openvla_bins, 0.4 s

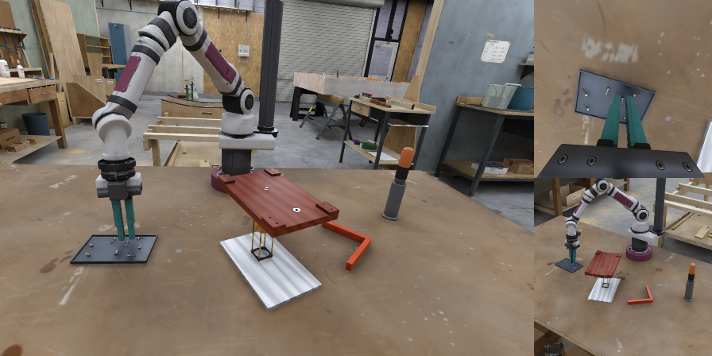R -317 126 631, -4 95 31, 95 -6 31, 9. Camera 407, 7 -92 -38

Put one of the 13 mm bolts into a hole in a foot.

128 129 129 127 130 128 31
